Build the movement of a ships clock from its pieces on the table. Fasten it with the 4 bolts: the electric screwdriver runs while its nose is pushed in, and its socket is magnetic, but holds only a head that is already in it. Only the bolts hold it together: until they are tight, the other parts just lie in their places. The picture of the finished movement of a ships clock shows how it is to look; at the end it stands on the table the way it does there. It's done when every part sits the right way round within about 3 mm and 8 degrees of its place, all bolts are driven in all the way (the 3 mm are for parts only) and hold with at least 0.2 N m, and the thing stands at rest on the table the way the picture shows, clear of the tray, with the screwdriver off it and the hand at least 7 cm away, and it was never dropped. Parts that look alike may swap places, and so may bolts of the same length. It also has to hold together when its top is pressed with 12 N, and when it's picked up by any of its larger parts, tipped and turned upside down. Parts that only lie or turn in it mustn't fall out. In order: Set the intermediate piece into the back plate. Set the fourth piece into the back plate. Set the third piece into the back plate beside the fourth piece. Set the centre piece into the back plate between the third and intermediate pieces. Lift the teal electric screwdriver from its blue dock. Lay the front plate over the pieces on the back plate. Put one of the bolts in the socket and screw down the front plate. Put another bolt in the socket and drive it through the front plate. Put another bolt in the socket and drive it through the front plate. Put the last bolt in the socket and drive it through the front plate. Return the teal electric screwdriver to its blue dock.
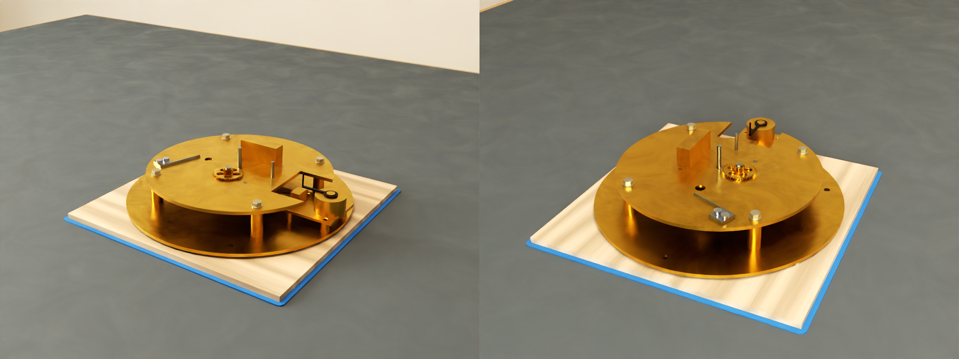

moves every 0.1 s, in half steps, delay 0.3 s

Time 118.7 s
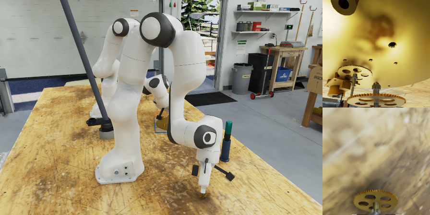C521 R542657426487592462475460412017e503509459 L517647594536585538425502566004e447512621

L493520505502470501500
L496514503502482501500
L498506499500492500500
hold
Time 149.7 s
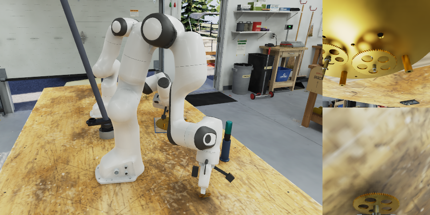C521 R542658426487592462475460412008e504510459 L513644596514584553405495532016e447512620

R500490500 L488486532502484501500
R498478508502498501500 L480486555500472500500
R495468522504496502500 L471492573500462500497
R493460544507494504500 L465498588500456500500
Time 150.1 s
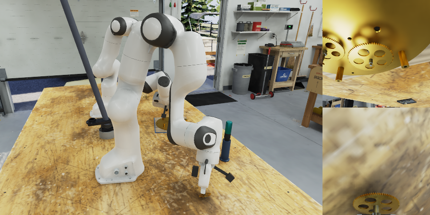C521 R542657426487592462475460412008e503509459 L512641600511583554404495526021e445510622

R492456563511490506500 L464500594499454502500
R488458579511488508500 L464496594499452502500
R487464595513486509500 L462496589502452501500
R486470604514486512500 L462496590502452501500
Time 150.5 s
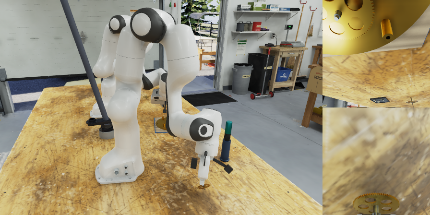C521 R541649434487593466480464409008e491503461 L505640617494584554400495496018e441507628

R485474607516486513500 L461496595500450500500
R484476607516486513500 L461498597498450499500
R488474604516484513500 L461500595495452497500
R489476603516484513500 L462502593492452494500
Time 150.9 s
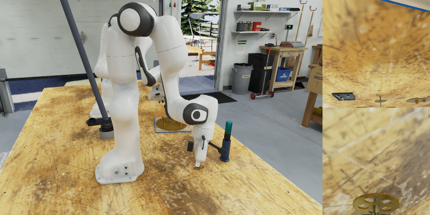C521 R537642455483595474493472404008e478499466 L497640637475584548408495460018e437504634

R490480605515486515500 L463502591489452490500
R487482606515486515500 L463504591487452486500
R484484609515484515500 L466504591487452482500
R486486608513486514500 L468502592489452478500
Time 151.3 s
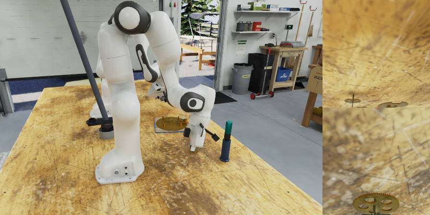C521 R535637478477596482506483402008e472498470 L489640657464588532428496430018e432502641

R489492607512486515500 L466500591491452479500
R490496605511486513500 L465498592493452478500
R487496606511484510500 L467498593494452477500
R485498607507484508500 L469498594497452476500
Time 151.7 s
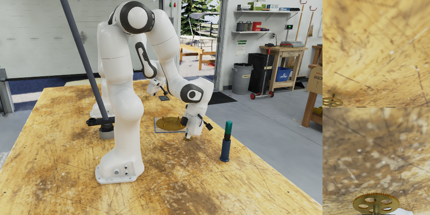C521 R532634500469594488518493402008e474499474 L481640677469595511457497410018e426501648

R485502607503486504500 L470498592500452475500
R485506605501486503500 L470500588503454477500
R485506605502486501500 L469506581504458480500
R485508605502486501500 L474512567504466484500
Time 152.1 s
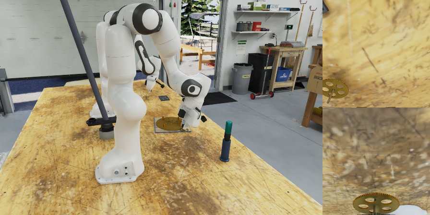C521 R528634523465593488529498404008e479500481 L475640697485599499492498400018e422501653

R486510608501484498500 L482518552504474488500
R487514606500484500500 L491520534504484493500
R488516604502486501500 L496520516502492496500
R489522603502486501500 L502514505
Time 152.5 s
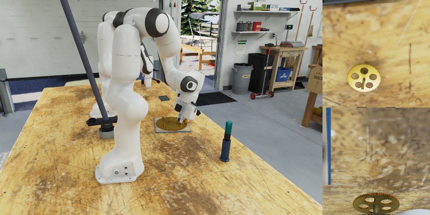C521 R525635545467593484540499408008e485504491 L469642712498600499519499402018e424502657

R490526601501486498500 L502506501
R492532593501486498500
R494536580503488499500e522542557
R497542557503492499500
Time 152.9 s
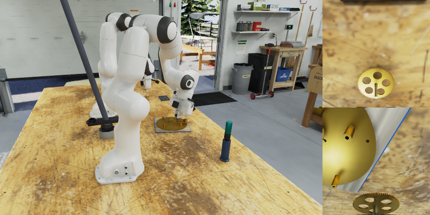C521 R523639567468593480550499413008e493511503 L469645714500600500522500403018e428503659

R497544532501496498500
R498540512
R497530505
R501516503
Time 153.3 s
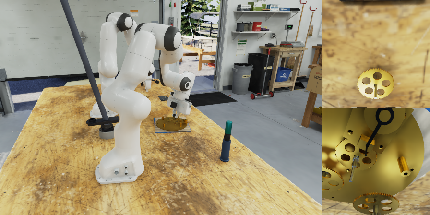C521 R521647580470593478556499417008e497519513 L468645714500600500522500402018e428503659

hold
hold
hold
hold
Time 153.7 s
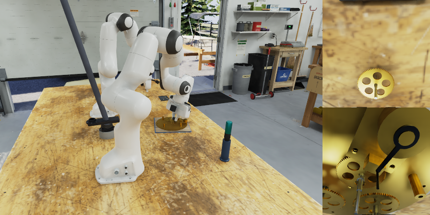C521 R521652581470593479555499417008e498521515 L468645714500600500522500402018e428503659

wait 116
R500502500 L500504500
R501506503503498499500 L498510499500498500500
R503508504505498498500 L494520499500494500500
R505510503508500497500 L492526498500492500500
R505508503508502497500 L493530496500492500500
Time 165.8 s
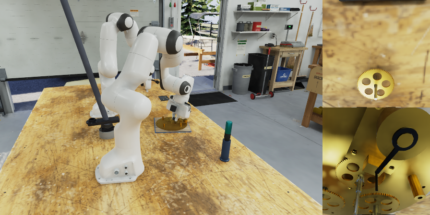C521 R521652581470593479556499417008e498522515 L468646714500600500522500403018e429504659

R502504501506504497500 L496530498500494500500
L496526498500496500500
R500500500 L498520499
R498502499 L497512501502498501500
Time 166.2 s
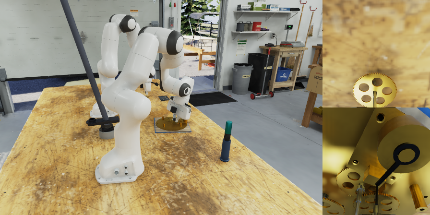C521 R522654582472595484555503416008e499521514 L467652713500600499528500404018e434507662

R498504499 L497508501
R498504499500498500500 L499504502
R501502498500496500500 L502502501500500500482
R500502500500500500500
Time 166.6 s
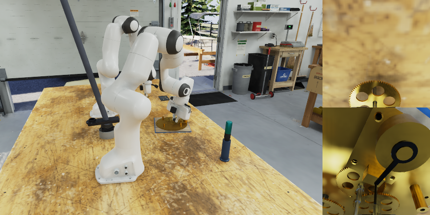C521 R522654582472595485555503416008e499521514 L467655713500600500529500404018e437508664

R500502500500506500500 L500500500
R500502500500504500500
R500502500500496500500
R500502500500496500500
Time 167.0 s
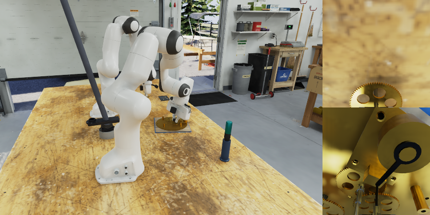C521 R522654582472595485554503416008e499521514 L467655713500600500529500404003e437509665

R500502500500502500500
hold
hold
R501504498
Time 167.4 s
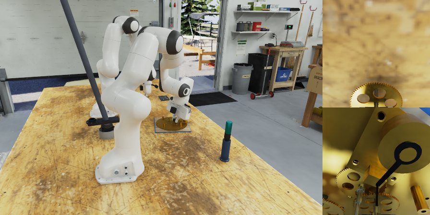C521 R522654582472595485555503416008e499521514 L467655713500600500529500404003e437509665

R499504497
R499506497
hold
R499506497496498503500
R500504500492496503500
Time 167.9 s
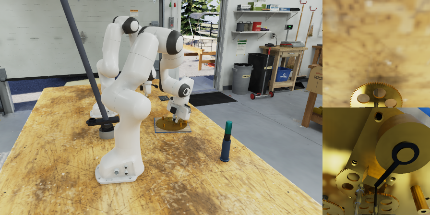C521 R522654582472595486554503416008e499521514 L467655713500600500529500404003e437509665

R500504500491500504500
R500504500491504504500
R502504501494504503500
R502502501496500503500
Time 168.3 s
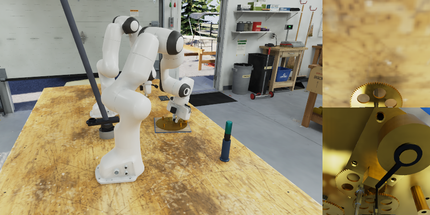C521 R522654582471594482556501417008e499523515 L467655713500600500529500404003e437508665

hold
hold
hold
hold
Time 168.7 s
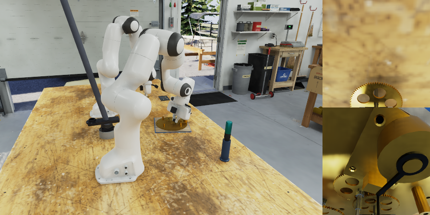C521 R522655582468592479555499416008e500524516 L467655713500600500529500404003e437509665

hold
hold
hold
hold
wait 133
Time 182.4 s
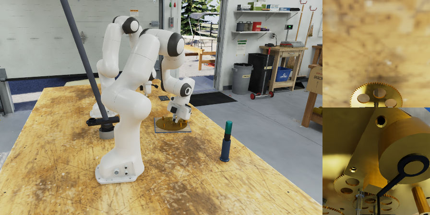C521 R522655582468592479555499416008e500524516 L467655713500600500529500404003e437509665

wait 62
R501500498500500500514
R501500498500500500503
R500500500498500499506
R500500500
R499498502
R502494501
R501486503500500500507
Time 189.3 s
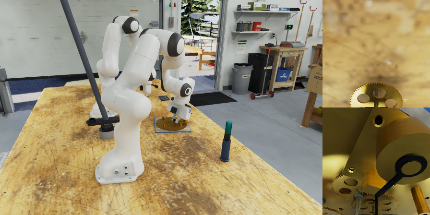C521 R522655582469592478555499416013e500524516 L467655713500600500529500404003e437508665

R502478501
R503470499
R501466498
R499466502
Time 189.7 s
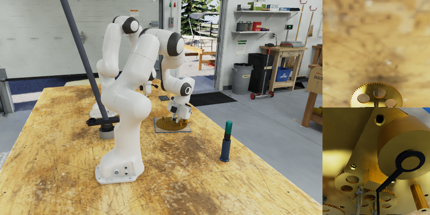C521 R522653582469592478555499416021e499523516 L467655713500600500529500404003e437509665

R499474502
R500484500
hold
R500498500
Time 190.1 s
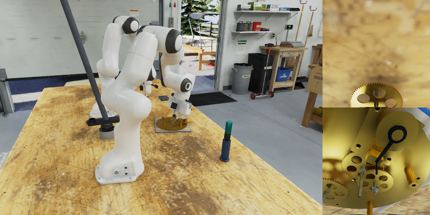C521 R522646582469592478555499416021e497519513 L467655713500600500529500404003e437509665

hold
hold
hold
hold
hold
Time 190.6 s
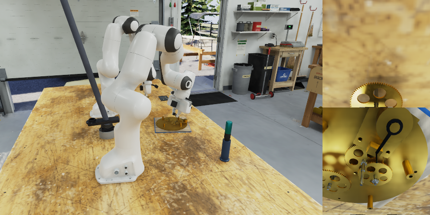C521 R522645582469592478555499416021e497519512 L467655713500600500529500404003e437509665

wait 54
R502494496
R504488493503500499531
R513478480504502497500 L500496500
R521470464504502497500 L499488497500502500500
R535464446505504496500 L504478488501510498500
R543464430505506494500 L509470478501520498500
R548464421506508492500 L517464464500534500500
